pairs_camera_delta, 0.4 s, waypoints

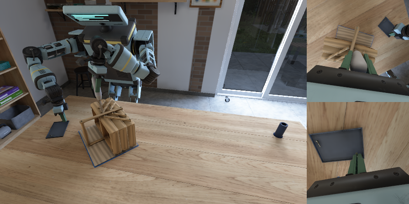R -576 114 1071, 1 84 54, -28 -52 81, 2. L -284 -68 818, -20 89 41, -60 -44 67, 33. Base. Camera 1468, 0 -84 -54

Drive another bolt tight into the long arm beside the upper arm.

R: position x=+0 y=+0 z=+0 grip=+3 | L: position x=-1 y=+2 z=+2 rotation rx=+0.0 ry=+0.1 rz=-0.2 grip=-33 | base forward=+0 left=+0 turn_left=+0.0
